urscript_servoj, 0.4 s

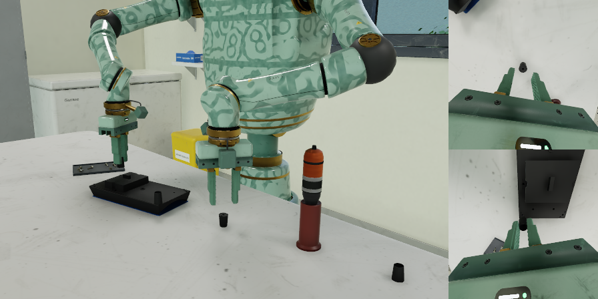R joints 80 24 -112 91 -127 75 -65, 435 -107 77, 0 0 -100, 88 47 0, 16. L joints 46 51 -71 103 84 -92 -42, 398 268 64, 0 0 -100, -87 50 0, 36. Torso joints 388. Base. Camera 967 913 395, -64 -72 -25, -75 66 0
servoj([1.3958, 0.4137, -1.9482, 1.5824, -2.2087, 1.3092, -1.1416]) # right
rq_move(217) # right
servoj([0.8110, 0.8855, -1.2364, 1.7900, 1.4703, -1.6087, -0.7350]) # left
rq_move(171) # left
set_torso([0.388])
set_base([0.000, 0.000, 0.0000])

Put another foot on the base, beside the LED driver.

servoj([1.3639, 0.3895, -1.9523, 1.5459, -2.2168, 1.2894, -1.1344]) # right
rq_move(255) # right
set_base([0.000, 0.000, -0.0001])
